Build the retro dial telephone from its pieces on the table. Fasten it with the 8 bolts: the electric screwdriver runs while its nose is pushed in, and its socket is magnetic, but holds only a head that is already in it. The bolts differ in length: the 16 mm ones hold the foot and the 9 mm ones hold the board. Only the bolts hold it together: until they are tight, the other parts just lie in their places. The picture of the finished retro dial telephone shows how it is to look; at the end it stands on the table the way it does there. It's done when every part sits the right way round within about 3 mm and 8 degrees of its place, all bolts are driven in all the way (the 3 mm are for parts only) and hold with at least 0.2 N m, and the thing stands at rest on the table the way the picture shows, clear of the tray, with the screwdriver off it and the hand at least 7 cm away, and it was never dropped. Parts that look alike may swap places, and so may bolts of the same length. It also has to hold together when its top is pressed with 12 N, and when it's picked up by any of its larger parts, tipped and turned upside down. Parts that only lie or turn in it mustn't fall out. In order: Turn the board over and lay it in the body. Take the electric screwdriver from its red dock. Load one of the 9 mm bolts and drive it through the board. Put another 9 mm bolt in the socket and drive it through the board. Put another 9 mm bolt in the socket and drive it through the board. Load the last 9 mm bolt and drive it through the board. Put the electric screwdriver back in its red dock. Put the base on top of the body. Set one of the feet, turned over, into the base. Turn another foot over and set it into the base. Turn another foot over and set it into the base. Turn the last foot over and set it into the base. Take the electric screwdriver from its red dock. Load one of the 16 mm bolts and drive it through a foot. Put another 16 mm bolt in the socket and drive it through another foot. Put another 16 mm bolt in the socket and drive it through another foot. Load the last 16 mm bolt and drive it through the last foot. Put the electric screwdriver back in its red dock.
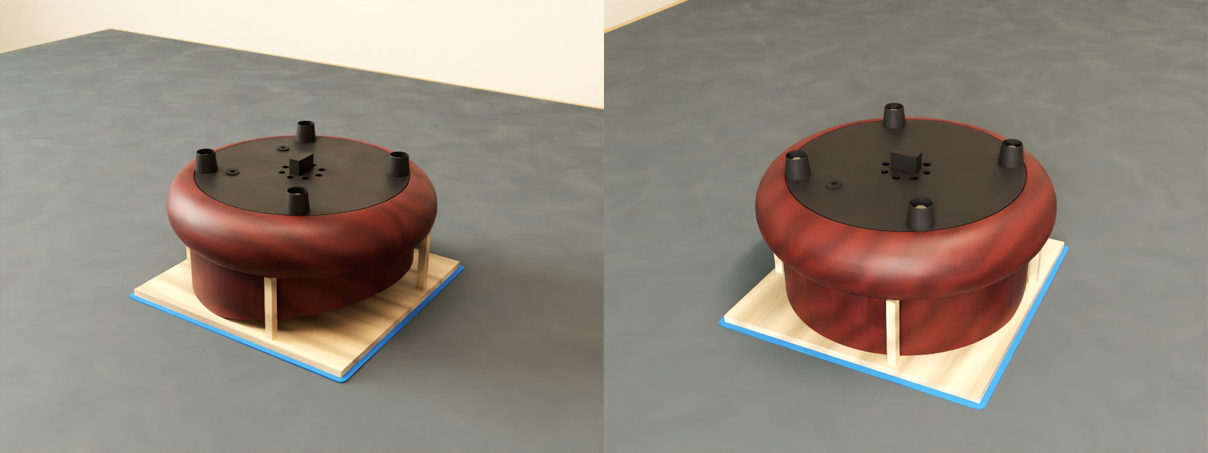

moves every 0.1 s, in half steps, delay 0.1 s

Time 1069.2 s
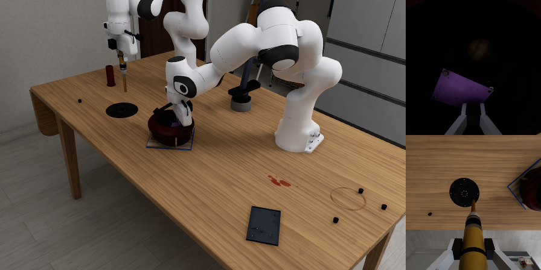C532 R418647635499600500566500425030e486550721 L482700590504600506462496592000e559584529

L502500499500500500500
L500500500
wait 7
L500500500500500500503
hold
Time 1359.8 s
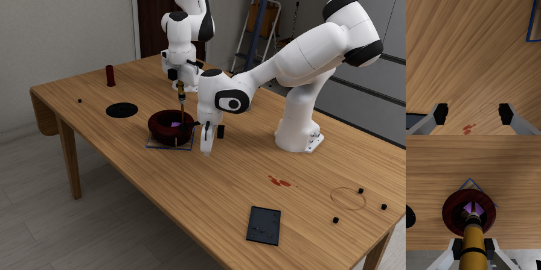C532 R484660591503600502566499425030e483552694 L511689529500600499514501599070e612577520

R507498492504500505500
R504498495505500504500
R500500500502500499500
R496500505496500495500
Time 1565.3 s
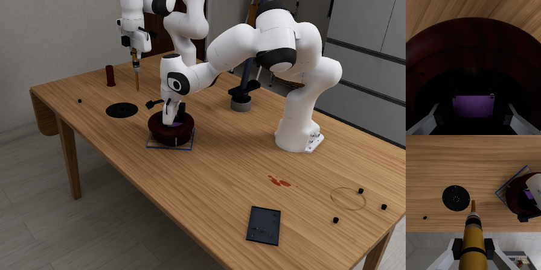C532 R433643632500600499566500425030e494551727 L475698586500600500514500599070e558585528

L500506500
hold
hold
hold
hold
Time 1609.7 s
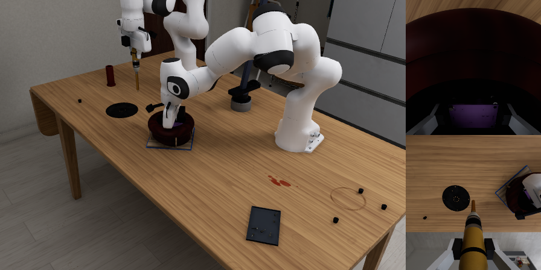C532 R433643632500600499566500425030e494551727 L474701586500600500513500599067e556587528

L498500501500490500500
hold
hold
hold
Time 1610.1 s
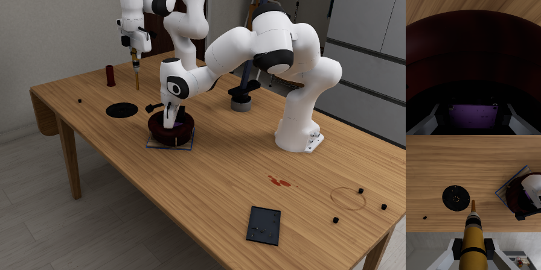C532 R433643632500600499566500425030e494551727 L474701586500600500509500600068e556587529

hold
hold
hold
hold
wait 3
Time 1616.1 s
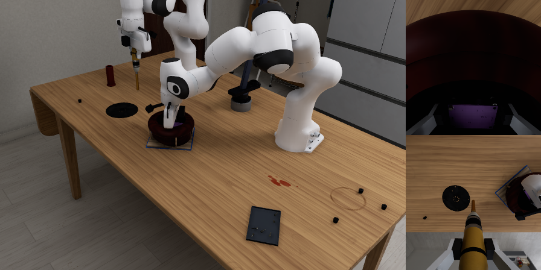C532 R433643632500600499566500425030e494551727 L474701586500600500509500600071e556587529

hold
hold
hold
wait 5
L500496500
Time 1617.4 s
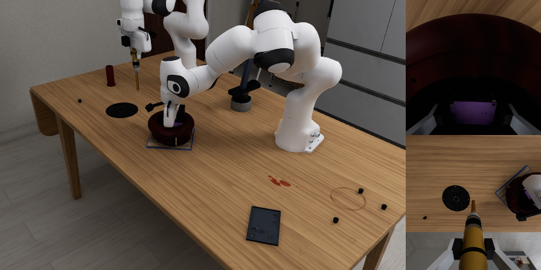C532 R433643632500600499566500425030e494551727 L474700586500600500509500600071e556586529

L500498500
hold
hold
hold
hold
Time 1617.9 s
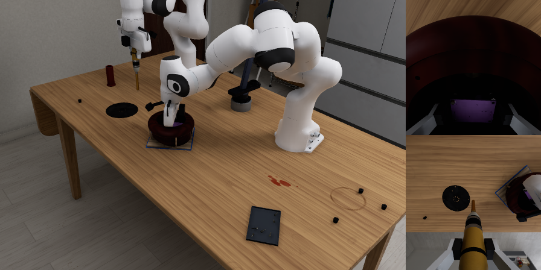C532 R433643632500600499566500425030e494551727 L474699586500600500509500600071e557586529

L500500500500500500460
L500500500500500500460
L500500500500500500460
L500500500500500500472
hold
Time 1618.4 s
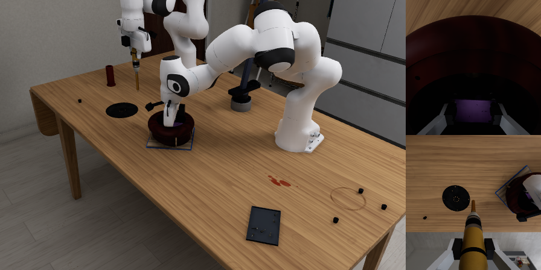C532 R433643632500600499566500425030e494551727 L474699586500600500509500600039e557586529

hold
hold
hold
hold
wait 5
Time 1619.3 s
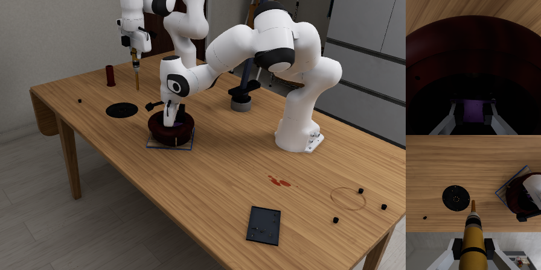C532 R433643632500600499566500425030e494551727 L474699586500600500509500600026e557586529

hold
hold
hold
hold
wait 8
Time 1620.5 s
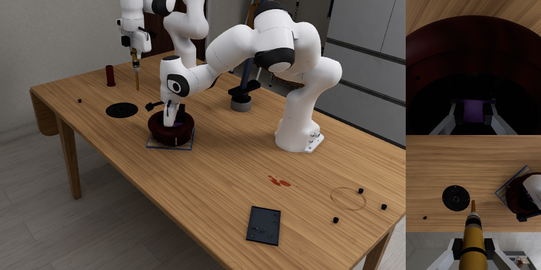C532 R433643632500600499566500425030e494551727 L474699586500600500509500600026e557586529

hold
hold
hold
hold
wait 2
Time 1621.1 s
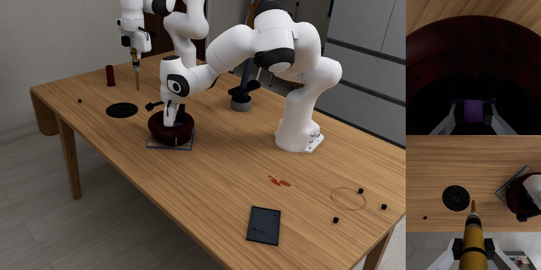C532 R433643632500600499566500425030e494551727 L474699586500600500509500600026e557586529

hold
hold
hold
hold
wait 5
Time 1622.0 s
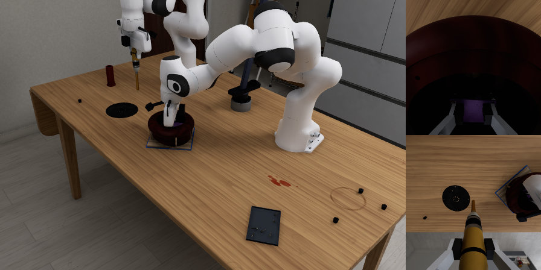C532 R433643632500600499566500425030e494551727 L474699586500600500509500600026e557586529

hold
hold
hold
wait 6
L500500503500488500500
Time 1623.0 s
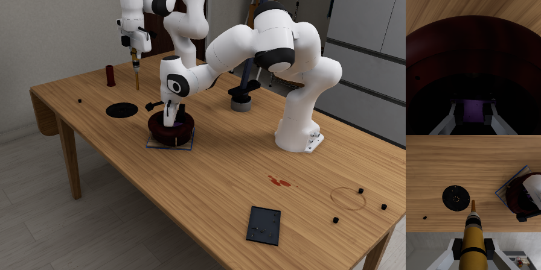C532 R433643632500600499566500425030e494551727 L474699586500600500509500600026e557586529

L501500504500470500500
L502498503500452500500
L505500504500442500500
L506500505500436500500
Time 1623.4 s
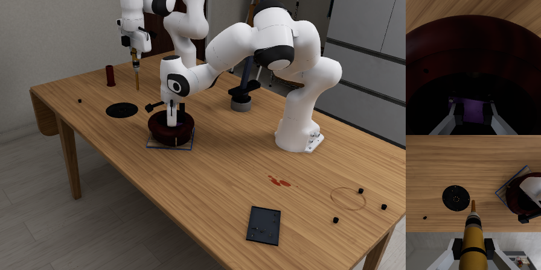C532 R433643632500600499566500425030e494551727 L474699586500600500489500599026e556584531

L505500506500436500500
L505500506500442500500e500488513
L505500506500454500500
L506500508500464500500
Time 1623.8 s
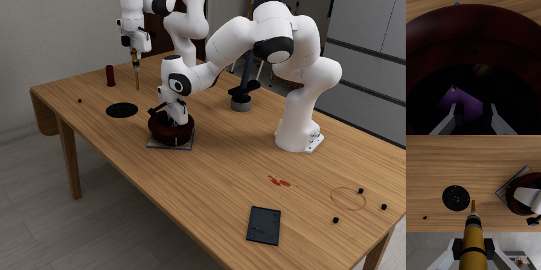C532 R433643632500600499566500425030e494551727 L476699588500600500446500584026e556581534

L506500511500470500500
L507500512500472500500
L507500512500472500500
L508500511499472498500
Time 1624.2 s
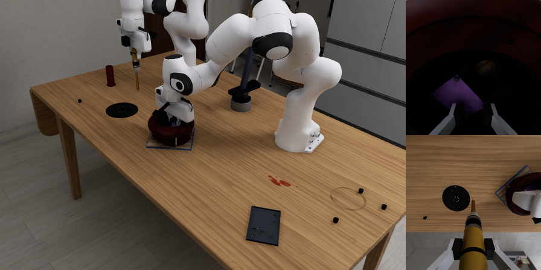C532 R433643632500600499566500425030e494551727 L477699590500600500427500568026e556579537

L508500511499472498500
L506498508500480500500
hold
L501500502500498500500
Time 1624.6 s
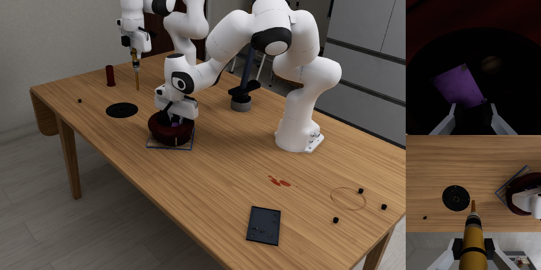C532 R433643632500600499566500425030e494551727 L478699592501600500415501552026e555577540

hold
hold
hold
hold
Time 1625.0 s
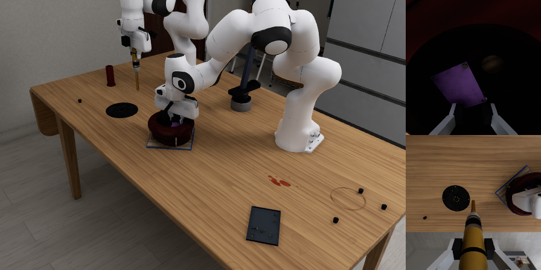C532 R433643632500600499566500425030e494551727 L479699592501600500414501552026e555577540

hold
hold
hold
hold
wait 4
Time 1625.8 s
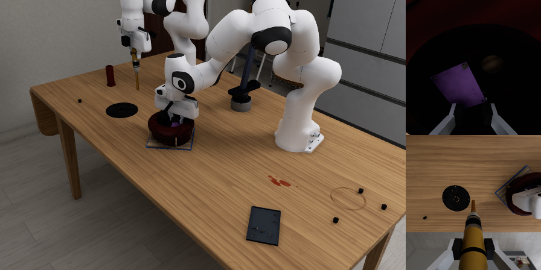C532 R433643632500600499566500425030e494551727 L479699592501600500414501552026e555577540

hold
hold
hold
hold
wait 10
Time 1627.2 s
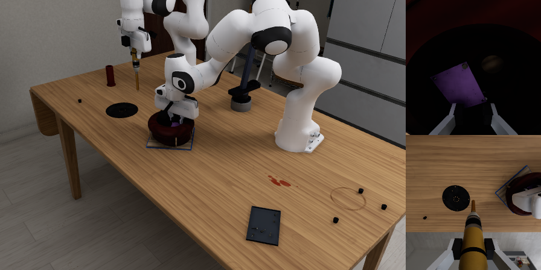C532 R433643632500600499566500425030e494551727 L479699592501600500414501552026e555577540

hold
hold
hold
hold
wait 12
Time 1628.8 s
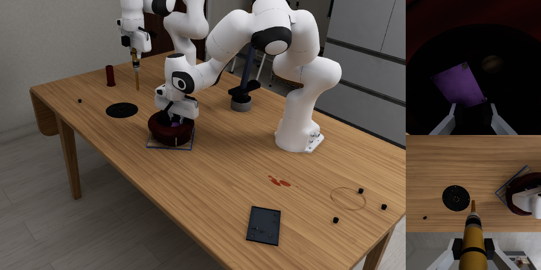C532 R433643632500600499566500425030e494551727 L479699592501600500414501552026e555577540

hold
hold
hold
hold
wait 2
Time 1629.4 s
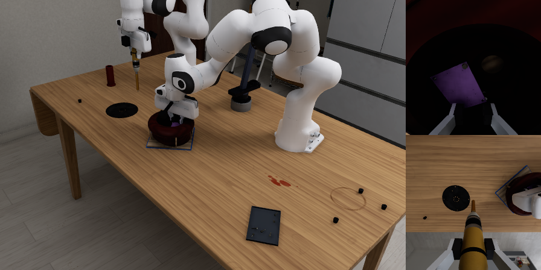C532 R433643632500600499566500425030e494551727 L479699592501600500414501552026e555577540

hold
hold
hold
hold
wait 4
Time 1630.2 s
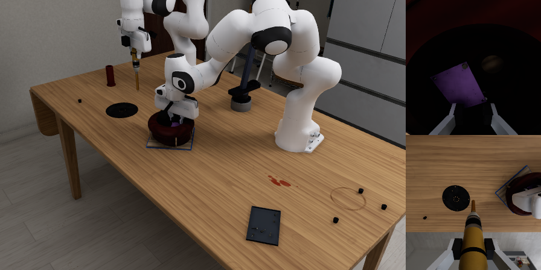C532 R433643632500600499566500425030e494551727 L479699592501600500414501552026e555577540

hold
hold
hold
hold
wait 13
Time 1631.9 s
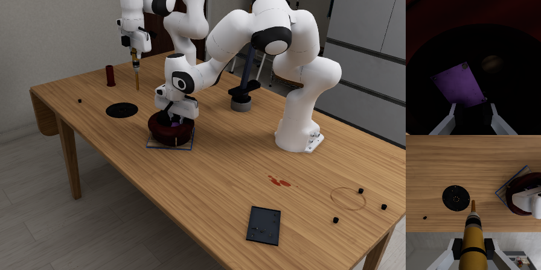C532 R433643632500600499566500425030e494551727 L479699592501600500414501552026e555577540

hold
hold
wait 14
L500502500
L500504500
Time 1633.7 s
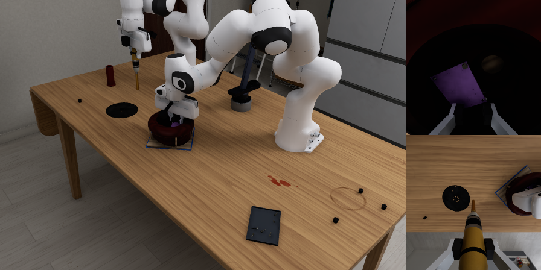C532 R433643632500600499566500425030e494551727 L479699592501600500414501552026e555577540

L501506502
L501504502501498502500
L500502500
hold
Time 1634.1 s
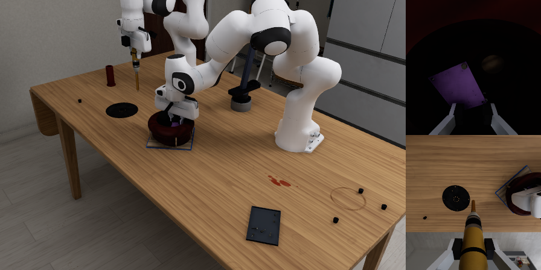C532 R433643632500600499566500425030e494551727 L479700593500600500414500551026e555577540

hold
hold
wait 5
L500502500
hold
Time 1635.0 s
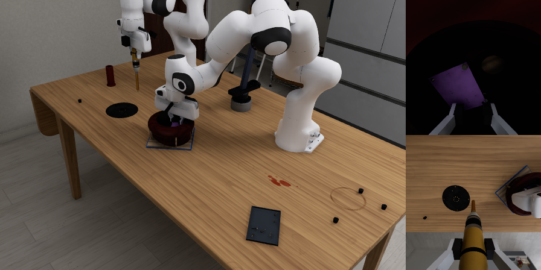C532 R433643632500600499566500425030e494551727 L479700592500600501414500551026e555577540

hold
hold
hold
L500502500
hold
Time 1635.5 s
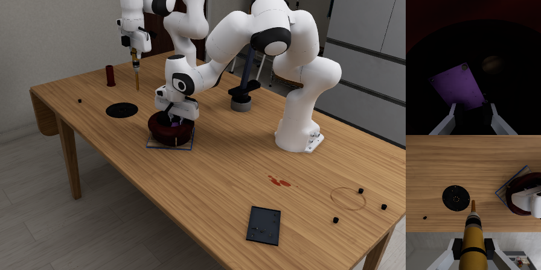C532 R433643632500600499566500425030e494551727 L479700592500600500414500551026e555577540

hold
hold
L500502500
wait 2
L500500500
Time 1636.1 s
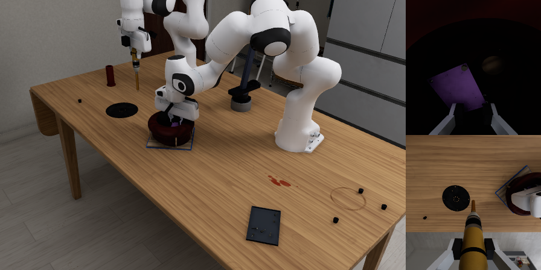C532 R433643632500600499566500425030e494551727 L479701592500600500414500551026e554578540

hold
hold
hold
hold
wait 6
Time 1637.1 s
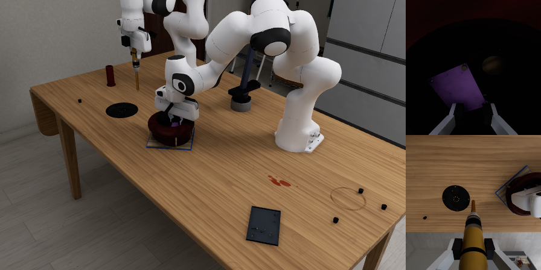C532 R433643632500600499566500425030e494551727 L479701592500600500414500551026e554578540

hold
hold
hold
hold
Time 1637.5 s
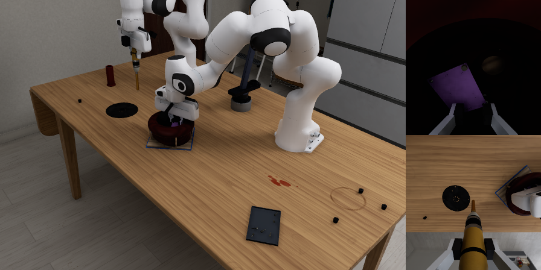C532 R433643632500600499566500425030e494551727 L479701592500600501414500551026e554578540

hold
hold
hold
hold
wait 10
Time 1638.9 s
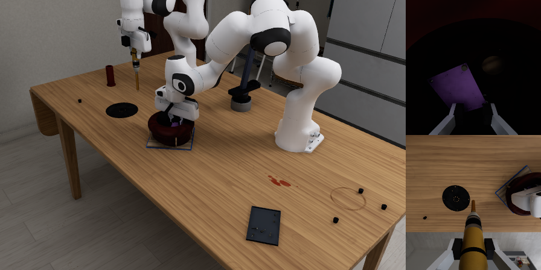C532 R433643632500600499566500425030e494551727 L479701592500600501414500551026e554578540

hold
hold
hold
hold
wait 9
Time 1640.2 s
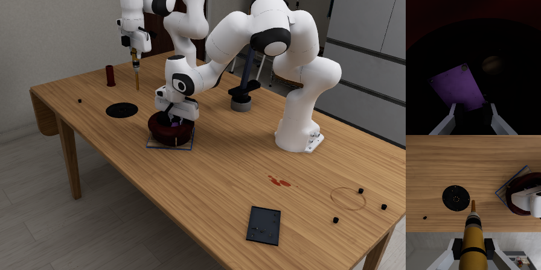C532 R433643632500600499566500425030e494551727 L479701592500600500414500551026e554578540

hold
L500500500500500500496
hold
L498500501
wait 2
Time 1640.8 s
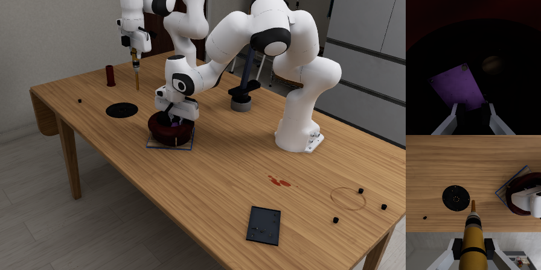C532 R433643632500600499566500425030e494551727 L479701592500600500414500551022e554578540

hold
hold
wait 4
L500500500500500500497
hold
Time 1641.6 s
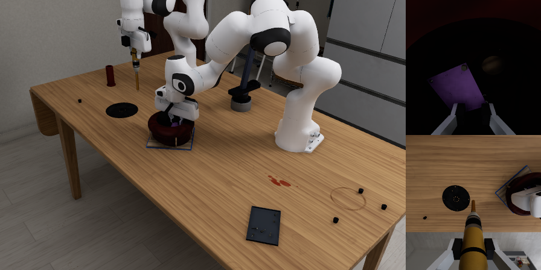C532 R433643632500600499566500425030e494551727 L479701592500600500414500551022e554578540

L498500501
hold
hold
hold
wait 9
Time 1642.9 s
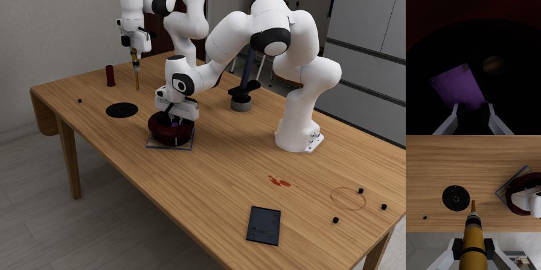C532 R433643632500600499566500425030e494551727 L479701592500600500414500551020e554578540

hold
hold
hold
hold
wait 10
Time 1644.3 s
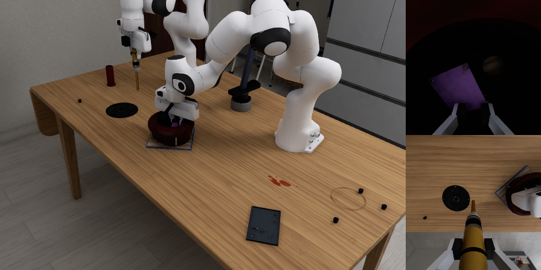C532 R433643632500600499566500425030e494551727 L479701592501600500414500551020e554578540

hold
hold
hold
hold
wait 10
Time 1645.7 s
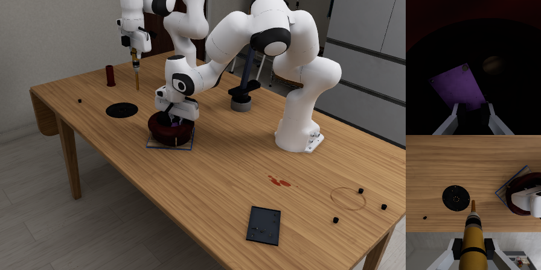C532 R433643632500600499566500425030e494551727 L479701592500600500414500551020e554578540

hold
hold
hold
hold
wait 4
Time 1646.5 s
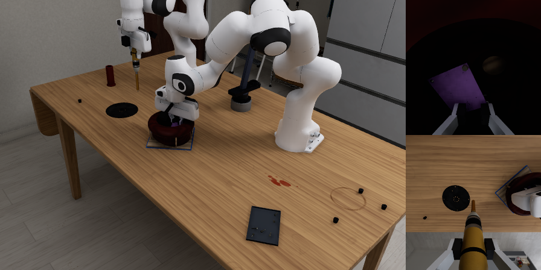C532 R433643632500600499566500425030e494551727 L479701592501600500414500551020e554578540

hold
hold
hold
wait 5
L498500501500500500496
